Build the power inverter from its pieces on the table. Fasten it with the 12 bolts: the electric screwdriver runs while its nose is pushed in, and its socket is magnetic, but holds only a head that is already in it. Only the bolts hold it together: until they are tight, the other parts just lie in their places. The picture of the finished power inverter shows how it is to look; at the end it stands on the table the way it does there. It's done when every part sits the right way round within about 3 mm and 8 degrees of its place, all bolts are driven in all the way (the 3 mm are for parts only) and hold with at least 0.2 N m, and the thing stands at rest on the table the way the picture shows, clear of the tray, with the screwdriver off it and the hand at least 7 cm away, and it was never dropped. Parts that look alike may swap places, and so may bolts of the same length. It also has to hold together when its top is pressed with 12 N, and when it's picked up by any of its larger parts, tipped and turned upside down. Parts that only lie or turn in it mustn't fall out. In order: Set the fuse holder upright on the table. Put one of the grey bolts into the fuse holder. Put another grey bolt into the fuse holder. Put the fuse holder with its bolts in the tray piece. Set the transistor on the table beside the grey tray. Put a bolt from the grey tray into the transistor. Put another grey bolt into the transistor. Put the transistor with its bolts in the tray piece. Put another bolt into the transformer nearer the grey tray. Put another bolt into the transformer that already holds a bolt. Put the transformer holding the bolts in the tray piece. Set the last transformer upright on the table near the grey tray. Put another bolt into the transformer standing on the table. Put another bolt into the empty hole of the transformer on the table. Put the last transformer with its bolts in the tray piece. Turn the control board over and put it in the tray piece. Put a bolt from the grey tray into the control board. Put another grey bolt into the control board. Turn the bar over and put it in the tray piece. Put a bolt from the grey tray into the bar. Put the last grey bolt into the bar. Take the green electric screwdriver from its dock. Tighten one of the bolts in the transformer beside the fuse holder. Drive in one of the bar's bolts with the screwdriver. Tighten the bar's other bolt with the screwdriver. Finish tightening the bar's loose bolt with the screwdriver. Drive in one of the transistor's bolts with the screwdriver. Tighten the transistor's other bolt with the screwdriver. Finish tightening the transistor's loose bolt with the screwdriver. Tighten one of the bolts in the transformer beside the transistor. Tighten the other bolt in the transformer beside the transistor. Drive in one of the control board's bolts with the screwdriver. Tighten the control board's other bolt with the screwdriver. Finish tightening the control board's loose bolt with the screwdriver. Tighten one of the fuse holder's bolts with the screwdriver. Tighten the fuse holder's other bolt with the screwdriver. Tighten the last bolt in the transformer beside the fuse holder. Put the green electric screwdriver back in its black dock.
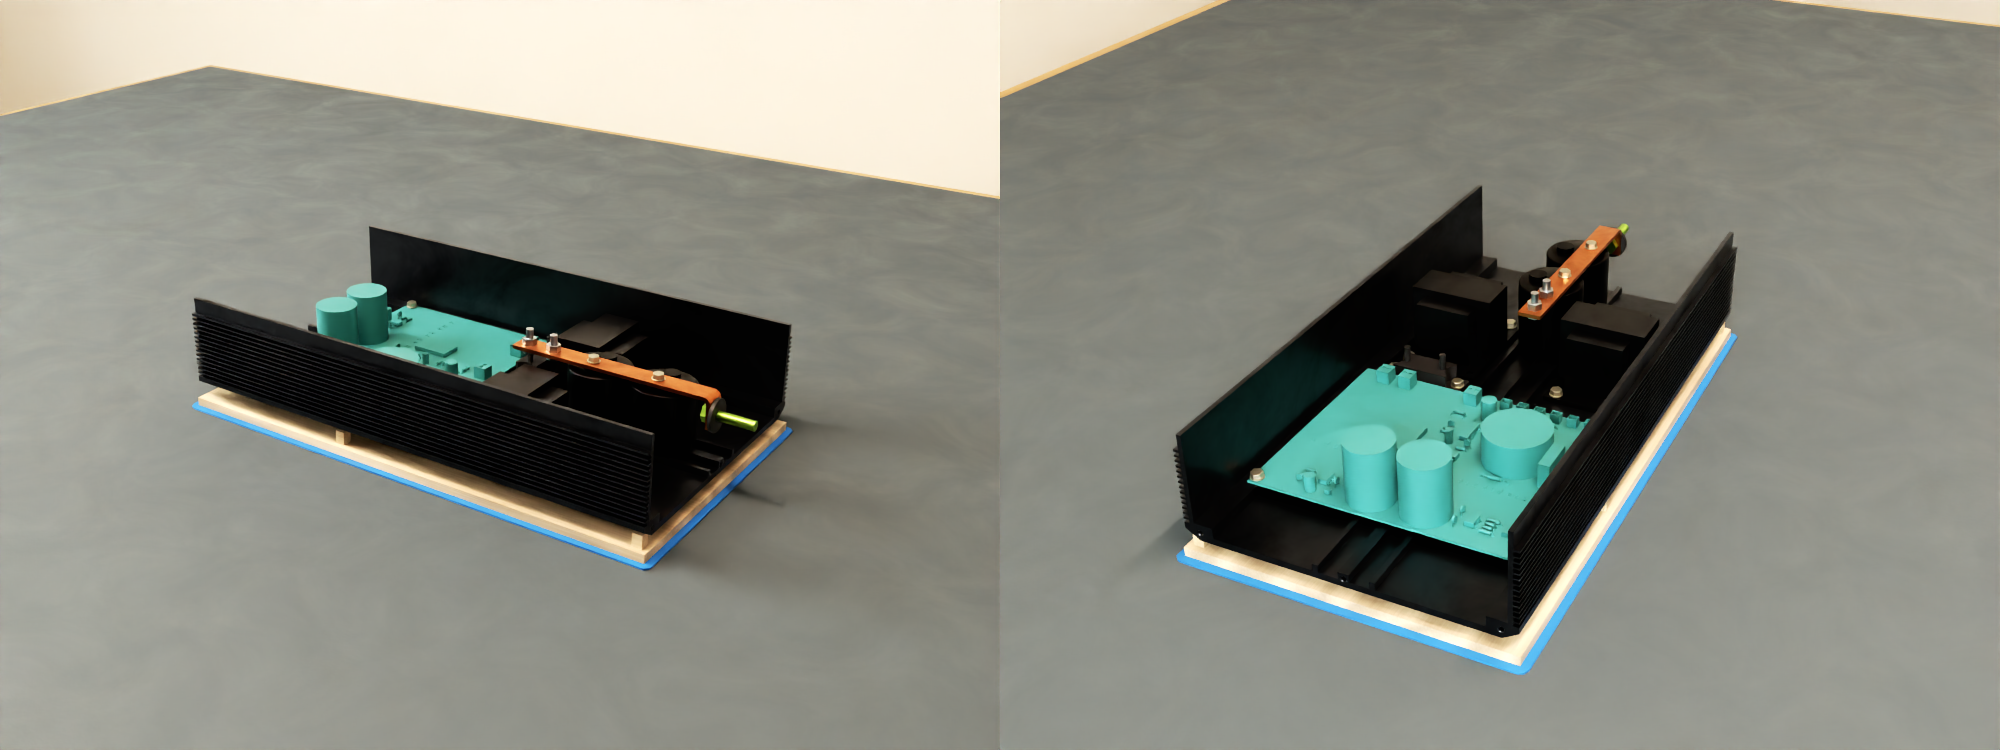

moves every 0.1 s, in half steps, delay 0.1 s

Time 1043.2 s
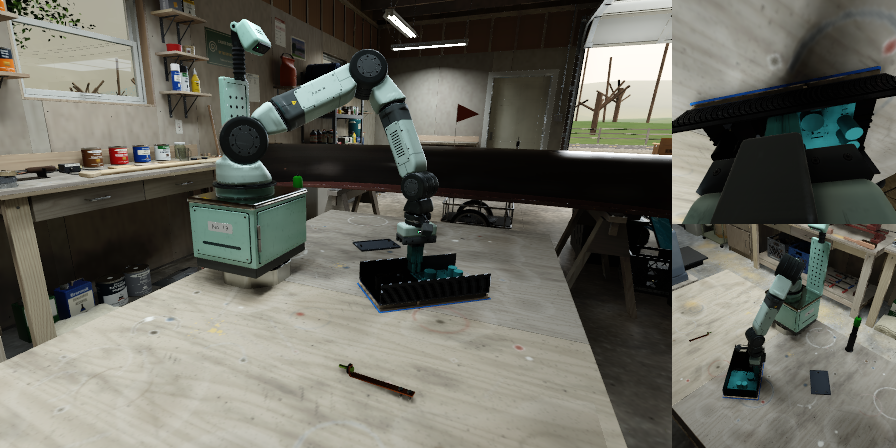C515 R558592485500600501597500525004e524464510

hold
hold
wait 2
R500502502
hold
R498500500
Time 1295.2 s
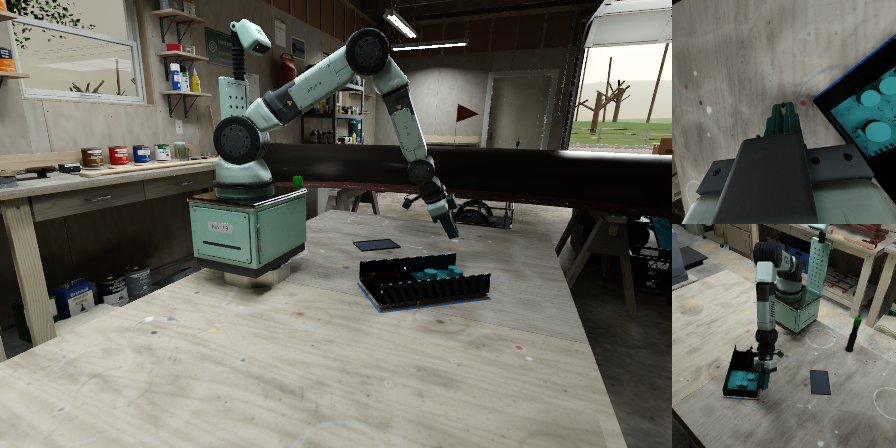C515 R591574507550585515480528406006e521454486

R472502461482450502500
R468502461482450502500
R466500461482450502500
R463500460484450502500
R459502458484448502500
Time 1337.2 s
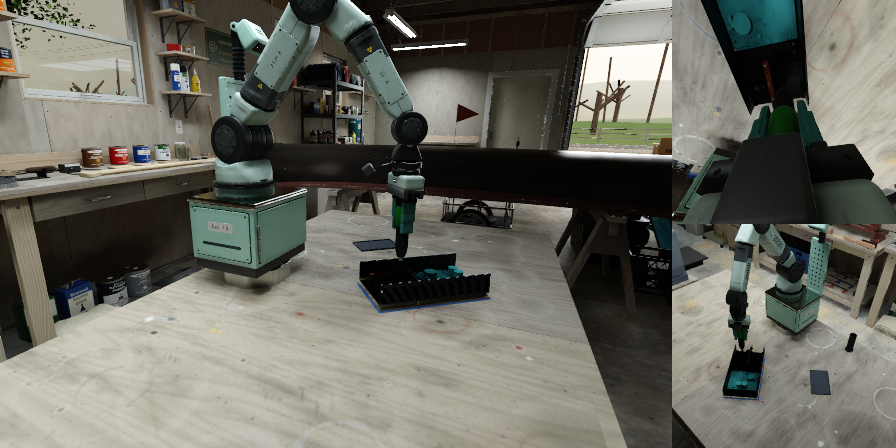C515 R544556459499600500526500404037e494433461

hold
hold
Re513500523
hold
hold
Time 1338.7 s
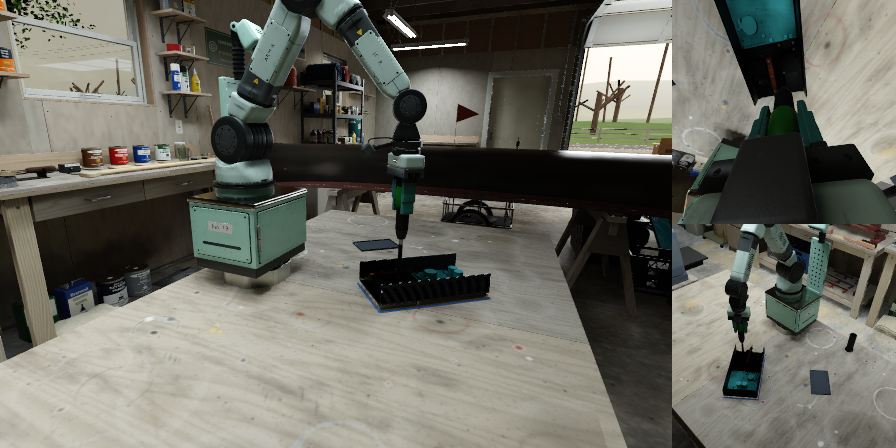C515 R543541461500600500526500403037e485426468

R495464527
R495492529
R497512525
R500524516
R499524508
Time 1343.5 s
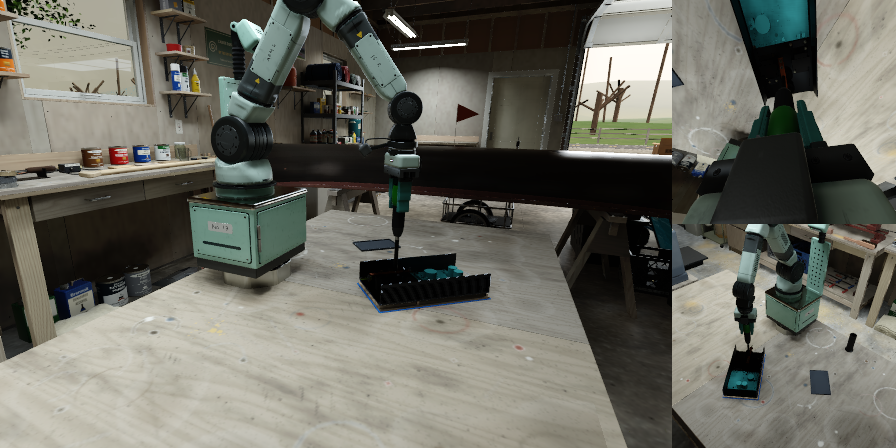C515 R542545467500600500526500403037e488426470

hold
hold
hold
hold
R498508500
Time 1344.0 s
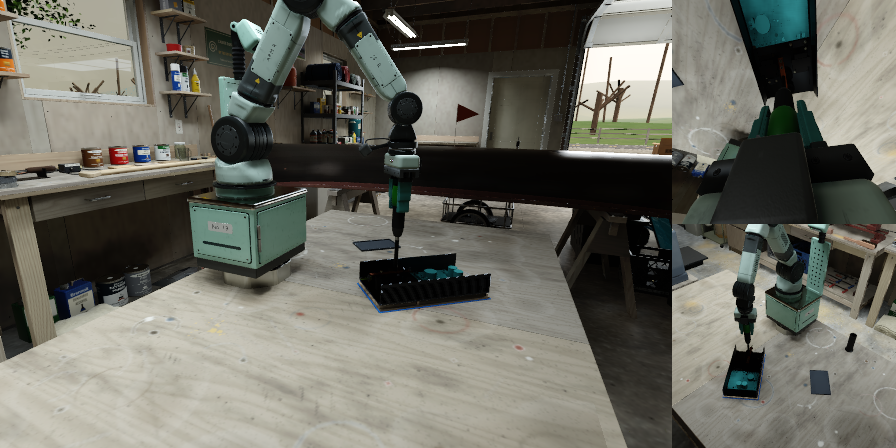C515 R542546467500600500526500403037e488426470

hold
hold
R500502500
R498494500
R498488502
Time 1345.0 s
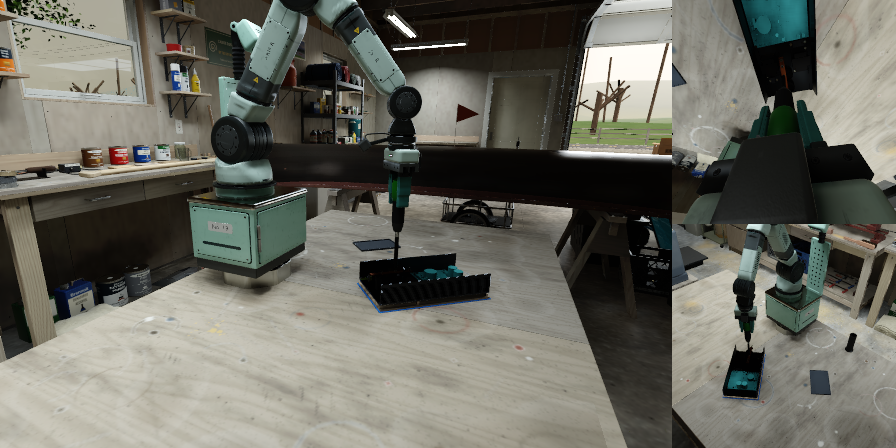C515 R542543468500600500526500403037e486425471

hold
hold
hold
hold
hold
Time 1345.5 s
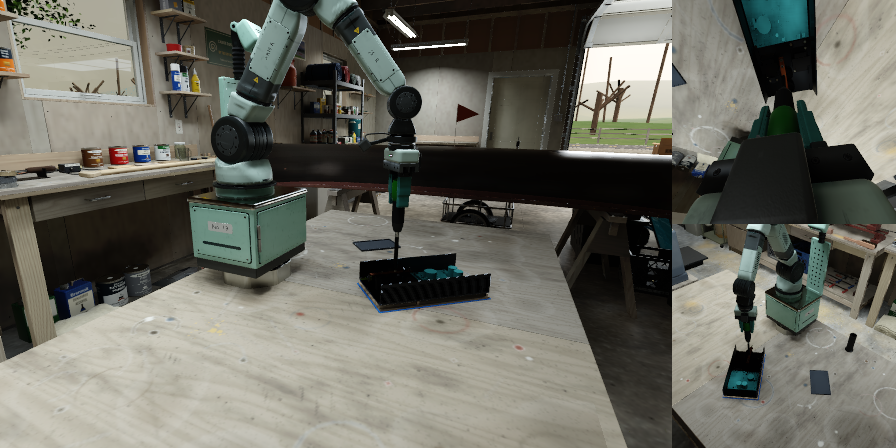C515 R542543468500600500526500403037e486425471

hold
hold
hold
hold
hold
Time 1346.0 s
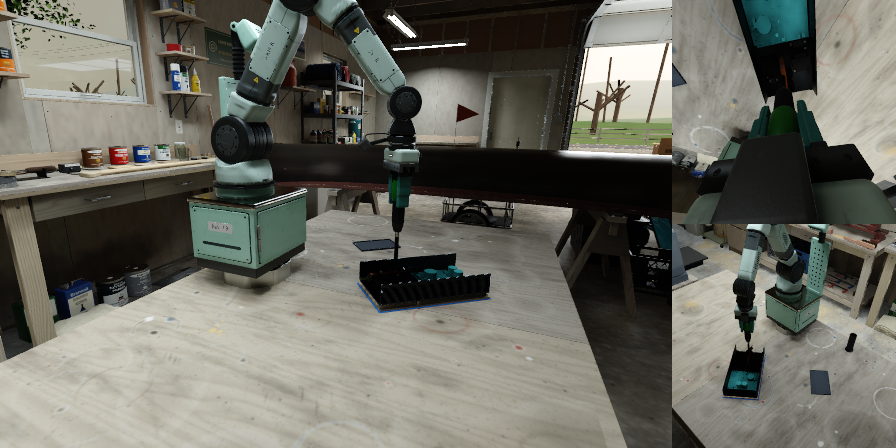C515 R542543468500600500526500403037e486425471

hold
hold
R500494500
R498490498
R492486497
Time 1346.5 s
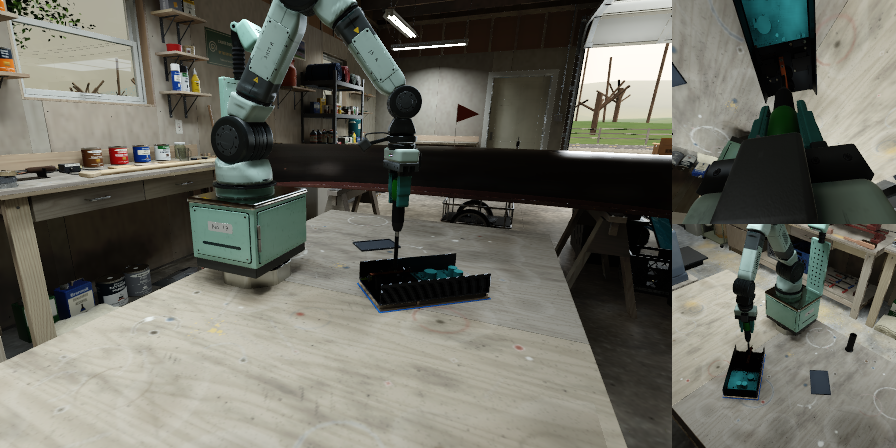C515 R542542468500600500526500403037e485425471

R481484494
R473486493
R469492489
R469502489
R477510494
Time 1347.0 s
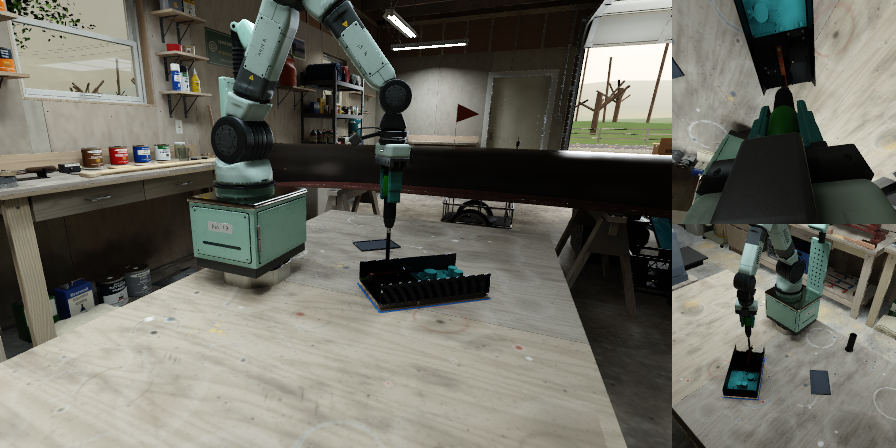C515 R535540465500600500526500403037e479422472

R486514498
R494510499
R498504500
hold
hold
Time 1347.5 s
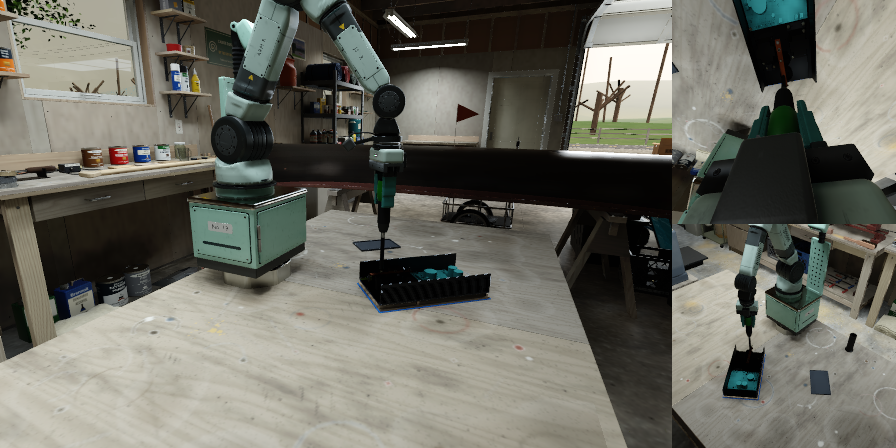C515 R533542465500600500526500403037e480422471

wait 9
R500502500
R500506500
R500506500
R498506500
R500504500
hold
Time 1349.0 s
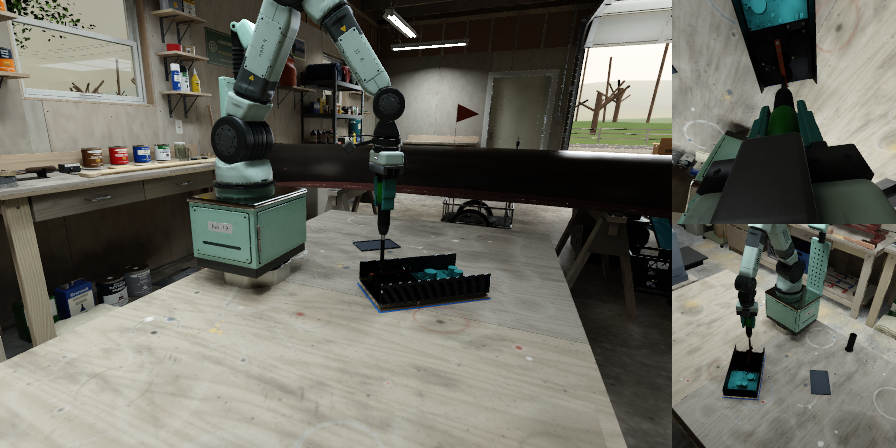C515 R533544465500600500526500403037e481423471

R502498500
hold
hold
hold
hold
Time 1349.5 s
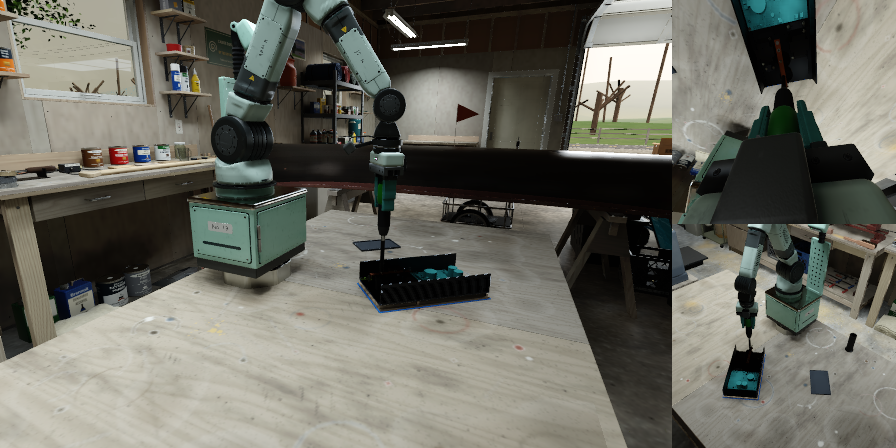C515 R533544465500600500526500403037e481423471

R500500500
R500506500
R500510500
R500512500
hold
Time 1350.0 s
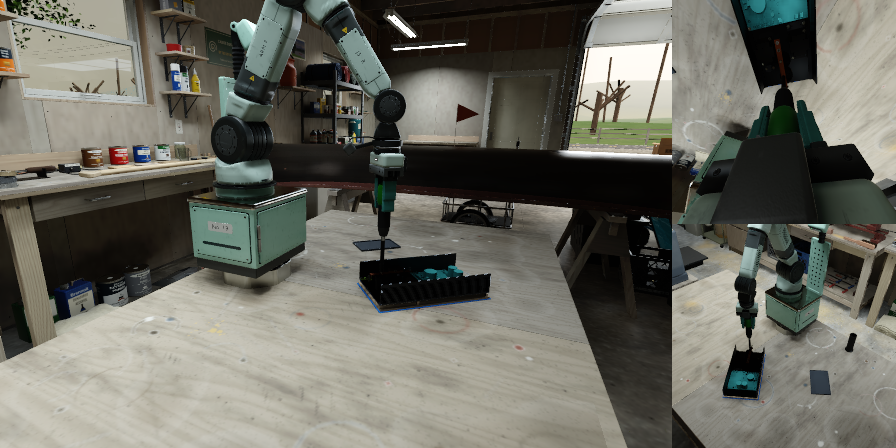C515 R533545465500600500526500403037e482423471

hold
hold
R500508500
hold
R500508500
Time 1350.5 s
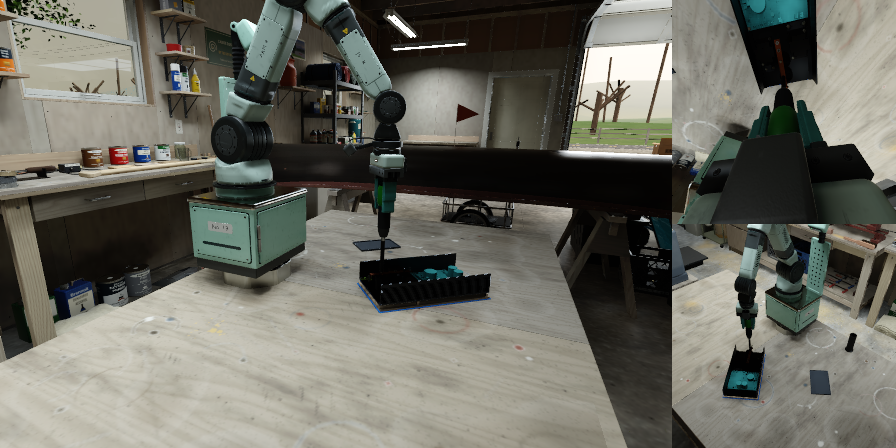C515 R533545465500600500526500403037e482424470

hold
R500510500
hold
hold
R498508500
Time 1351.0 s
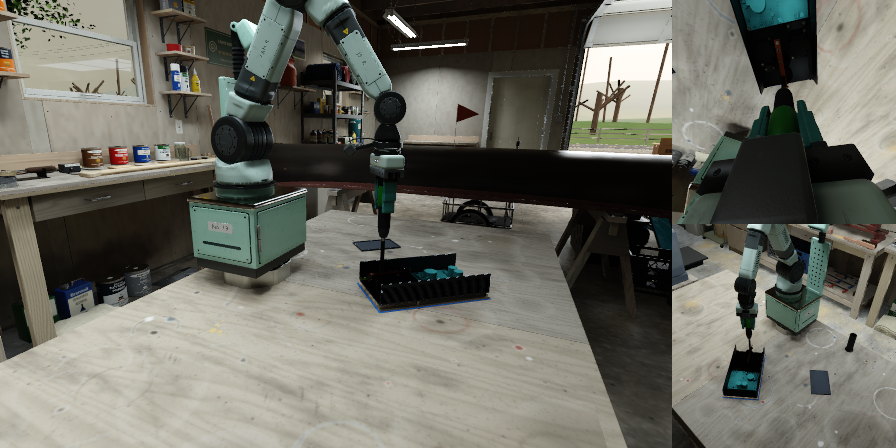C515 R533546465500600500526500403037e483424470

hold
R500508500
hold
R500510500
hold
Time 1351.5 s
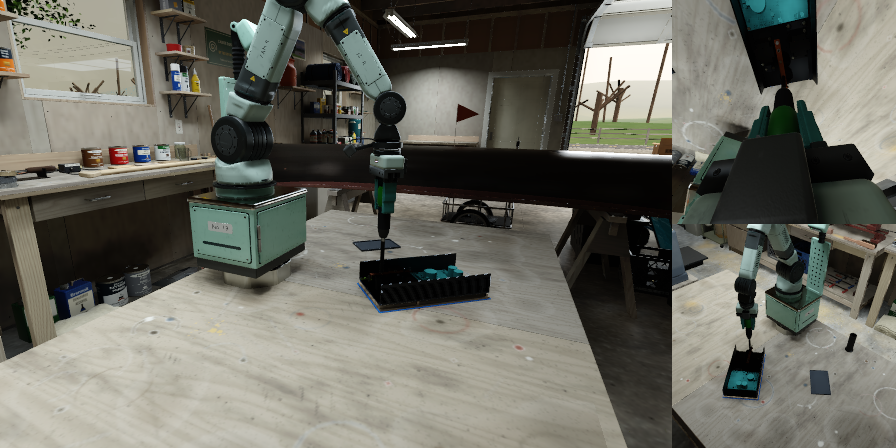C515 R533546465500600500526500403037e483424470

hold
hold
hold
hold
hold
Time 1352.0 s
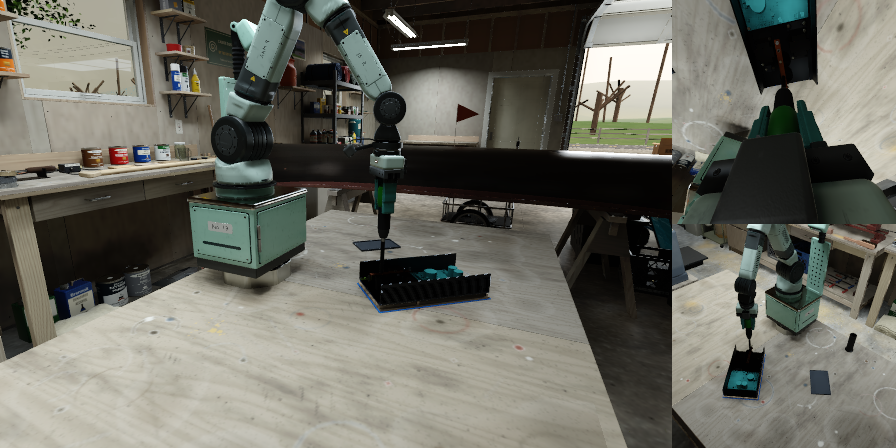C515 R533546465500600500526500403037e483424470

hold
hold
hold
hold
R500508500
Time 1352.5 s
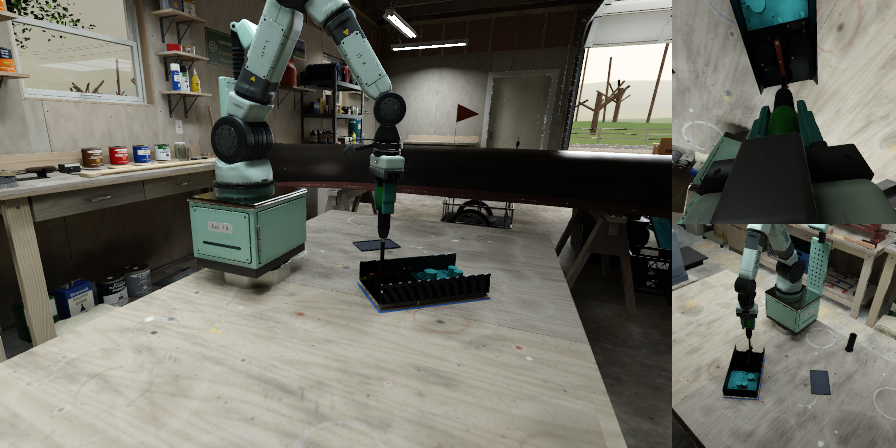C515 R533546465500600500526500403037e483424470

R500510500
hold
hold
R498508500
hold
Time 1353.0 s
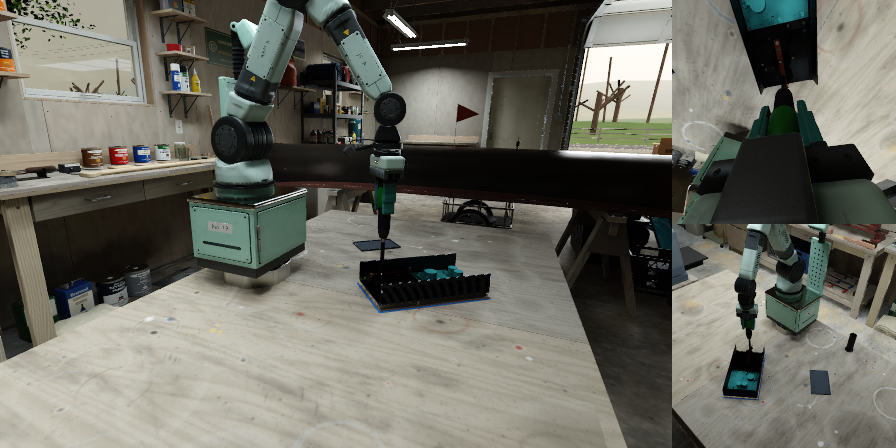C515 R533546465500600500526500404037e483424470

hold
R500510500
hold
hold
hold
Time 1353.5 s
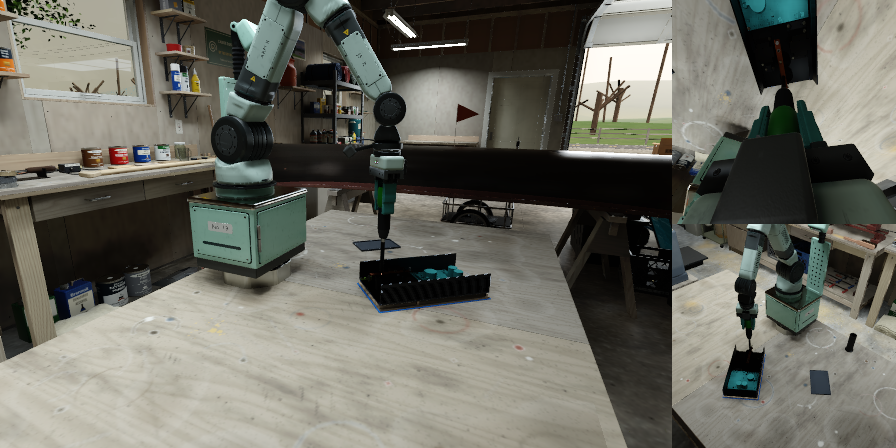C515 R533546465500600500526500404037e483424470

hold
hold
hold
Re509502511
hold
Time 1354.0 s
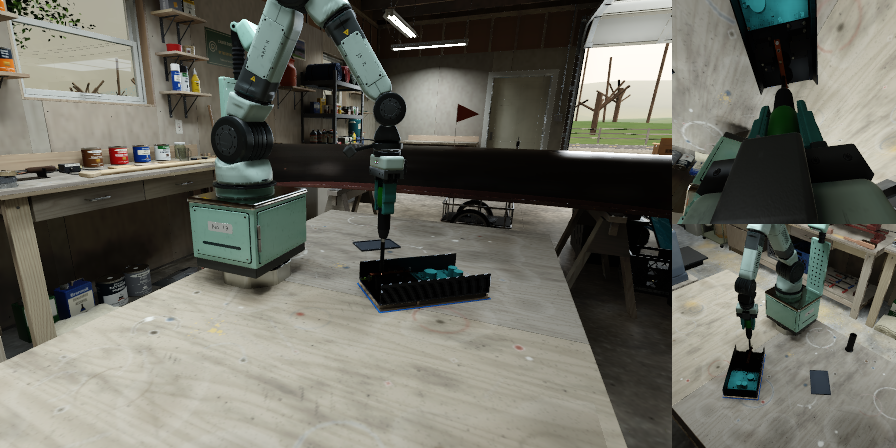C515 R533546465500600500526500403037e483424471

hold
hold
hold
hold
hold
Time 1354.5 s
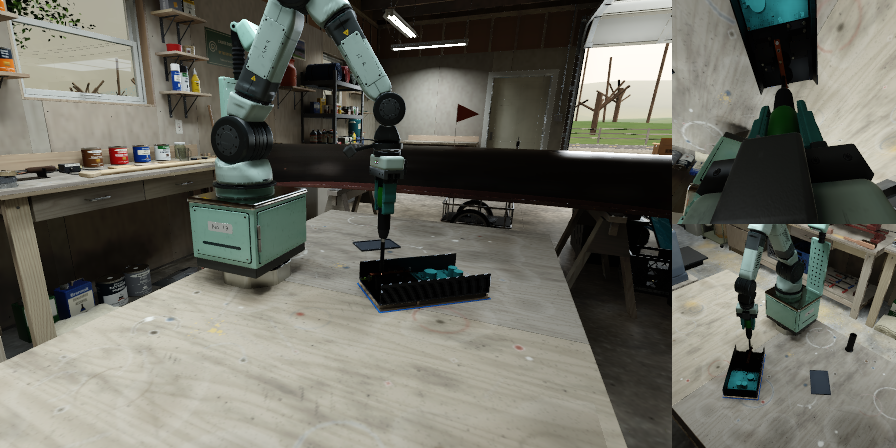C515 R533546465500600500526500403037e483424472

hold
hold
hold
R500508500
R500506500
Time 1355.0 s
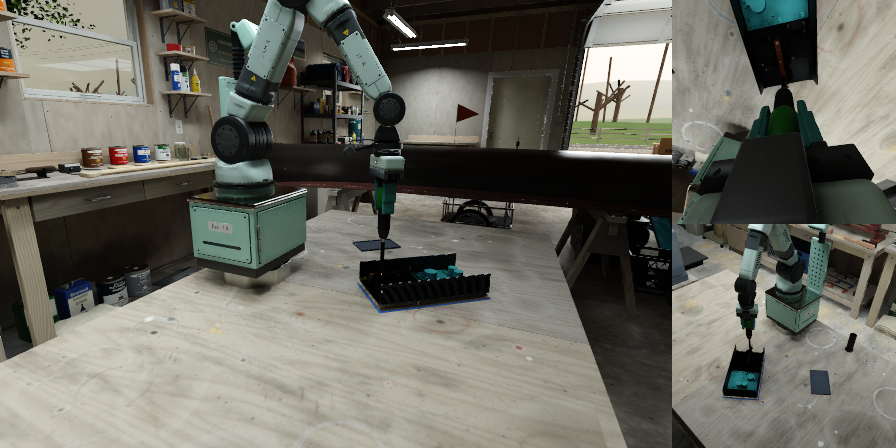C515 R533546465500600500526500403037e483424472

R500502502
R500492502
R500480502
R504466502
R510452501
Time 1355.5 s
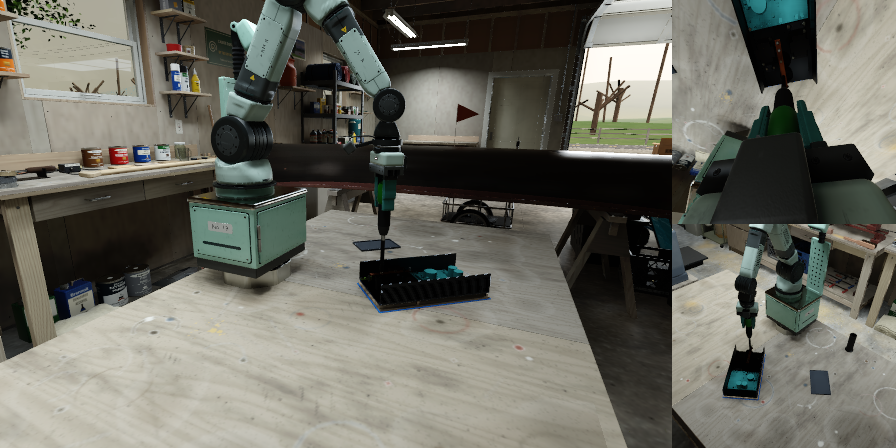C515 R534542465500600500526500403037e480422473

R518460502
R527474505
R531494509
R529510509
R521522510
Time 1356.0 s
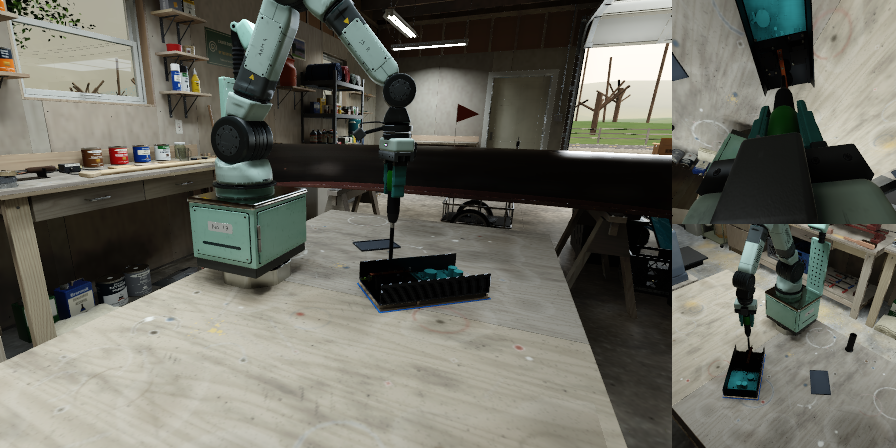C515 R540537467500600500526500403037e482423474

R513528507
R506522503
R502510500
R500502500
hold
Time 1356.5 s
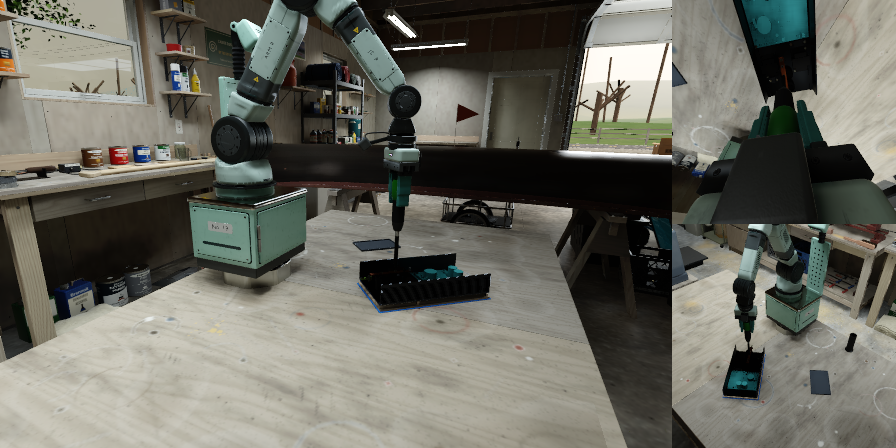C515 R542542468500600500526500403037e486425473

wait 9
R500502498
R500506498
R500508498
R500508500
R500508500
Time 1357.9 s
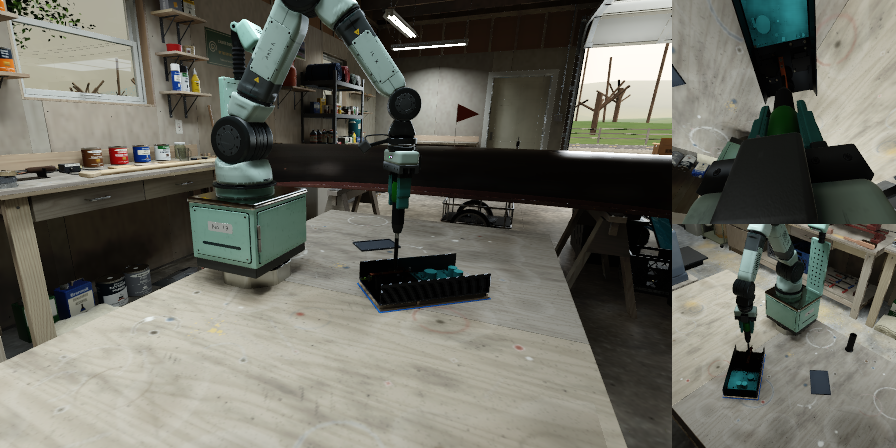C515 R542544467500600500526500403037e487426472

R500508500
R500508500
R500510500
hold
hold
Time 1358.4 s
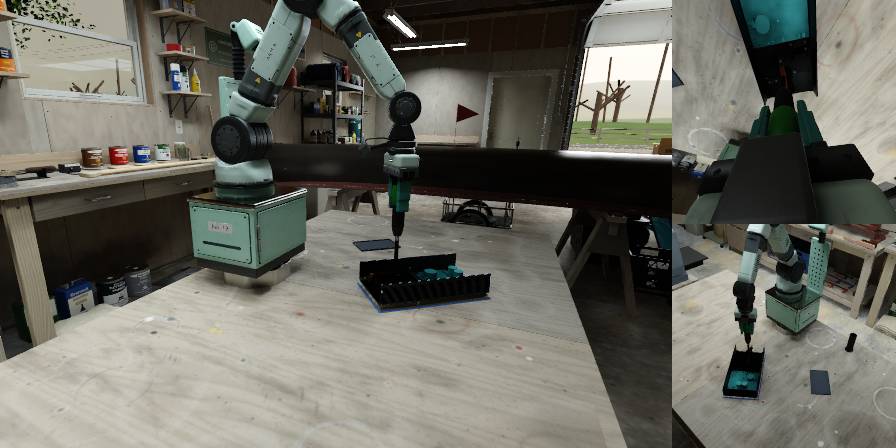C515 R542546467500600500526500403037e488426472

hold
hold
R498506500
R498508500
hold
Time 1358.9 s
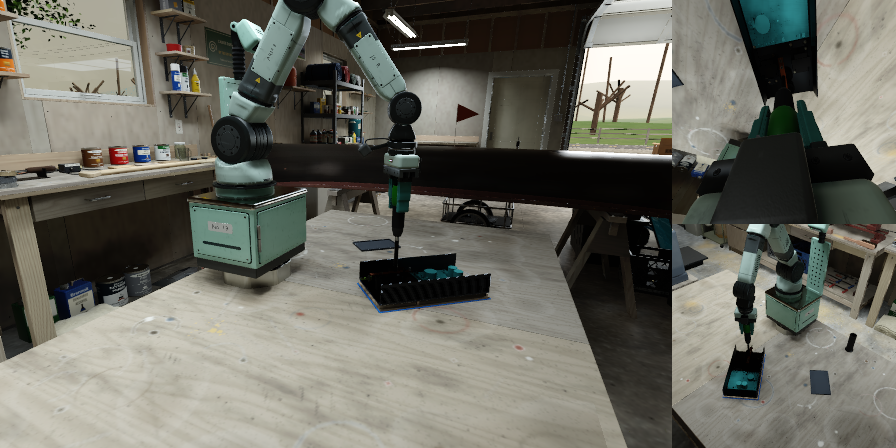C515 R542546467500600500526500403037e488426472

hold
R500506498
hold
hold
R500508500
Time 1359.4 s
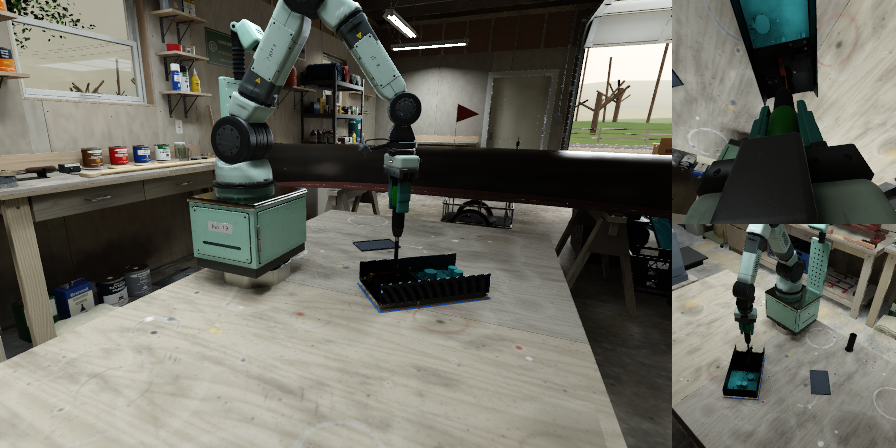C515 R542546467500600500526500403037e488426472

hold
hold
R498506500
hold
hold
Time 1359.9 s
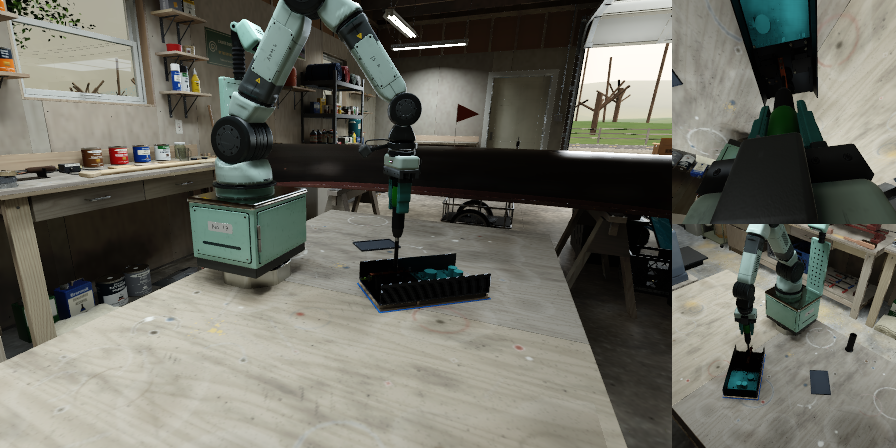C515 R542546467500600500527500404037e488426472

hold
R500510500
R500512500
hold
R498512500
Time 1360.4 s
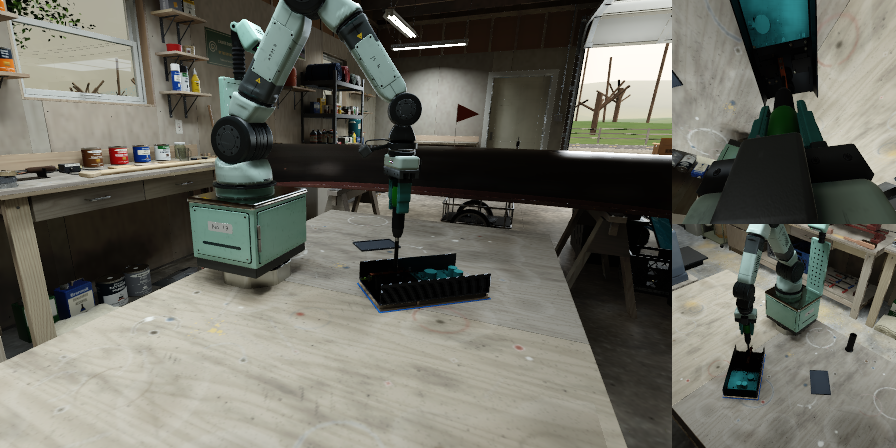C515 R542546467500600500526500404037e489426472

R498514500
hold
hold
hold
hold
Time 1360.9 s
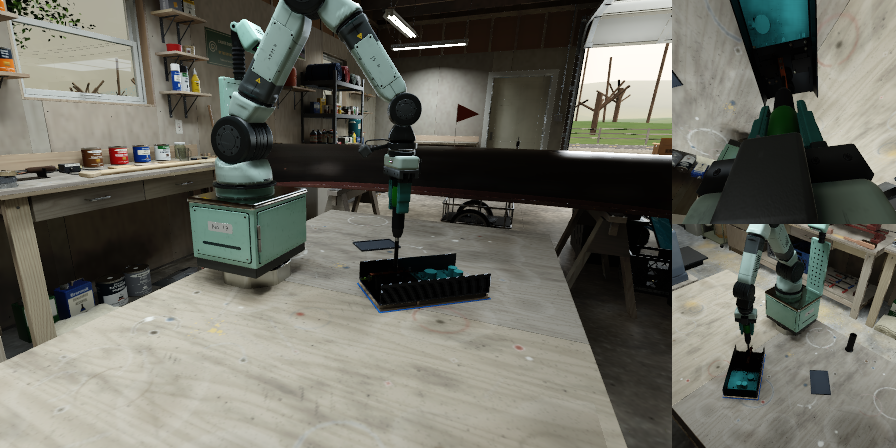C515 R542546467500600500526500404037e489426472

hold
hold
hold
hold
hold
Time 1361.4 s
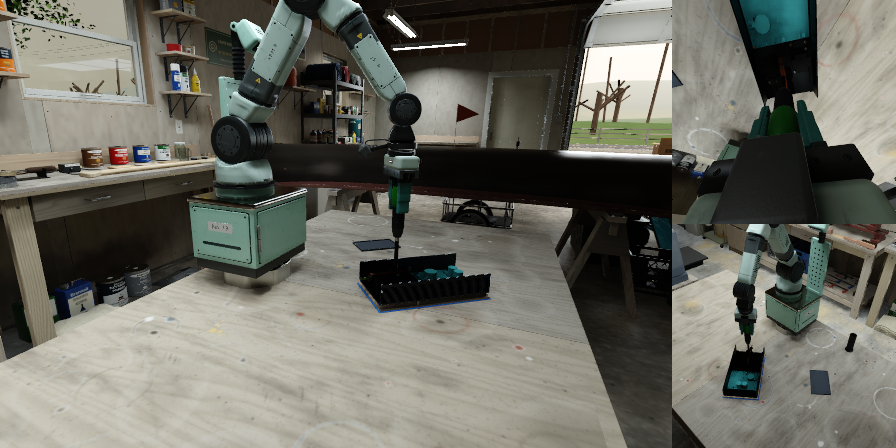C515 R542546467500600500526500403037e489426472

hold
hold
hold
hold
hold
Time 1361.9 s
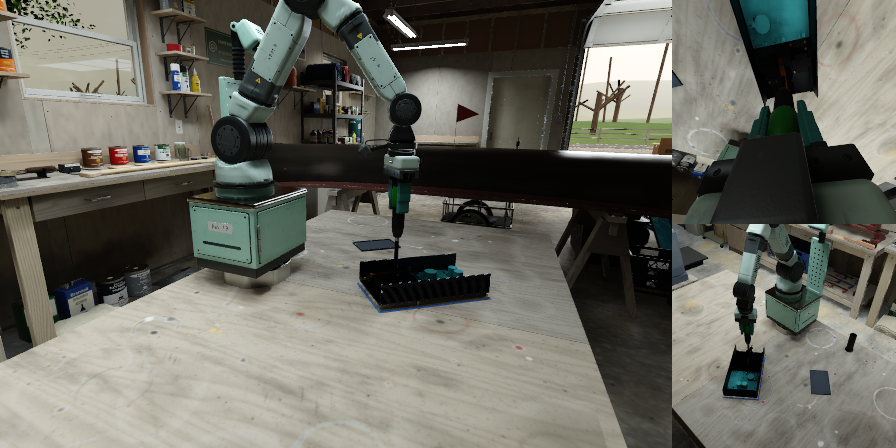C515 R542546467500600500526500403037e489426472

hold
hold
hold
hold
hold
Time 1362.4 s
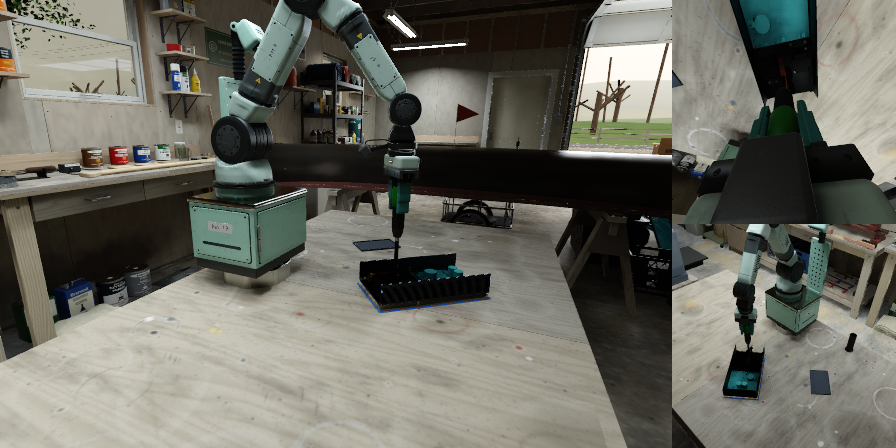C515 R542546467500600500526500403037e489426472

hold
hold
hold
hold
hold
hold
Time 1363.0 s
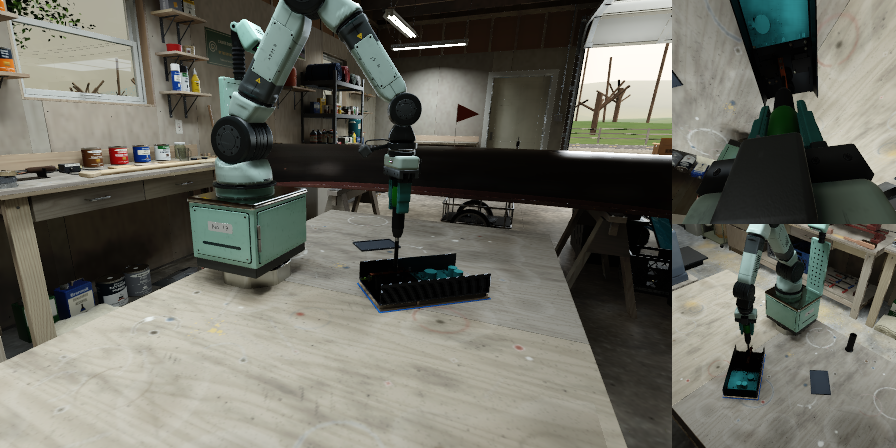C515 R542546467500600500526500403037e489426472

hold
hold
hold
hold
hold
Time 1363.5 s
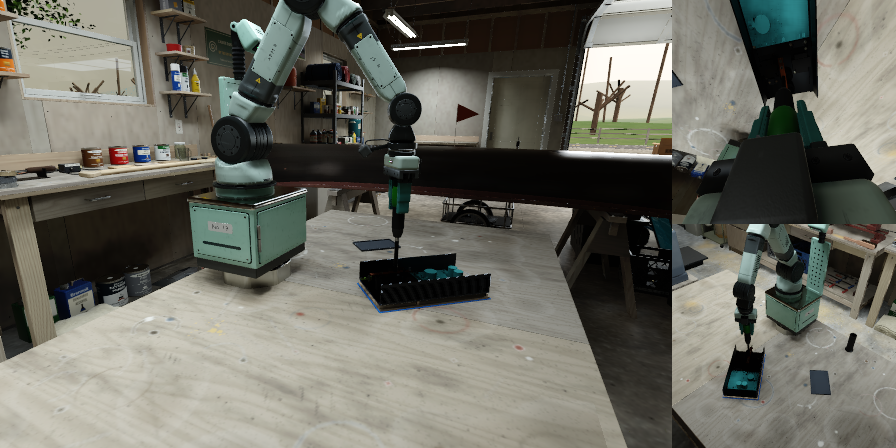C515 R542546467500600500526500403037e489426472

hold
hold
R500510500
R500504500
R498496500
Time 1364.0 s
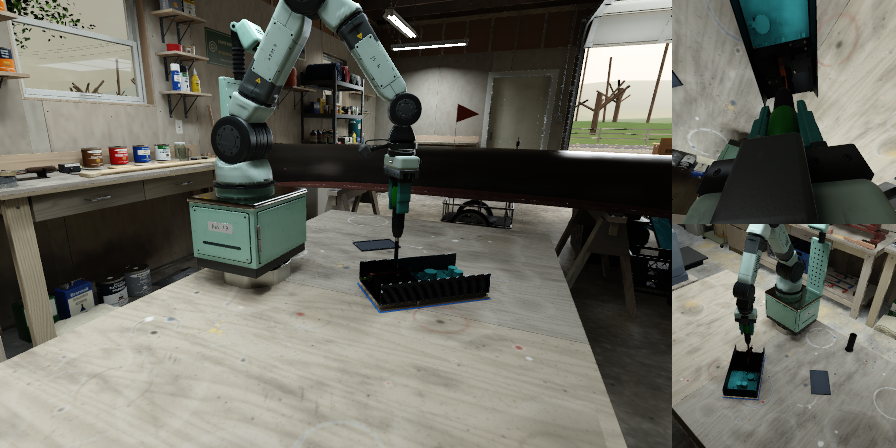C515 R542546467500600500526500403037e489426472

R498486498
R500470500
R500452502
R497444506
R489450509
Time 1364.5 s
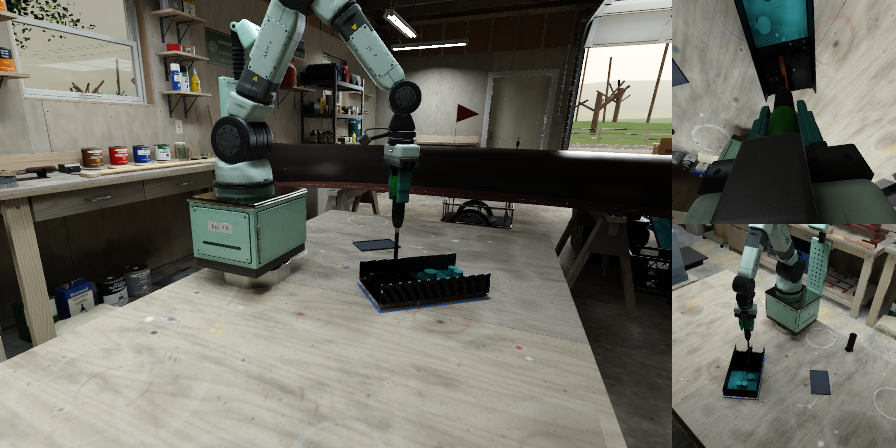C515 R542537468500600500526500403037e482423474

R483468514
R482494516
R481524514
R483548510
R489562507
